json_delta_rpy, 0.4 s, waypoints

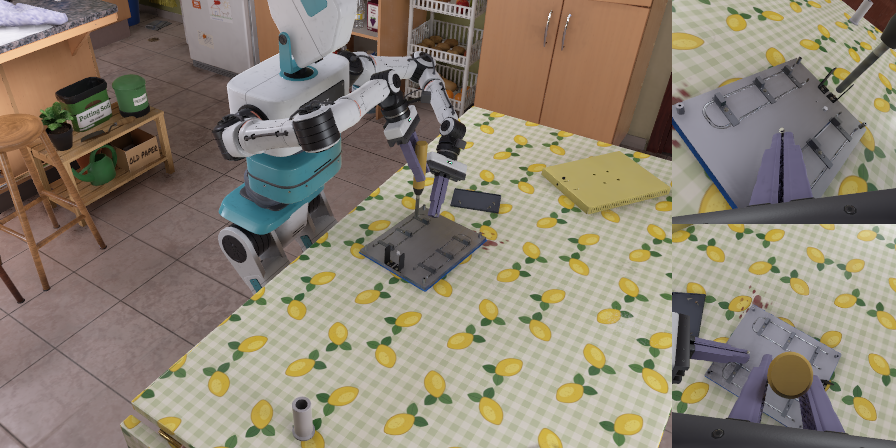R 424 51 254, 41 10 -91, 23 -97 0, 31. L 427 144 67, 20 -73 -65, -65 -60 47, 2. Base. Camera 1045 -1211 1153, -46 65 -61, 82 57 -2

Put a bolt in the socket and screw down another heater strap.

{"right": {"position": {"x": -0.4, "y": -0.1, "z": 0.6}, "grip": 0.00}, "left": {"position": {"x": -14.4, "y": -53.5, "z": 7.7}, "rotation": {"roll": 2.7, "pitch": -27.5, "yaw": -17.5}, "grip": 0.00}, "base": {"forward": -0.2, "left": 0.0, "turn_left": 0.0}}
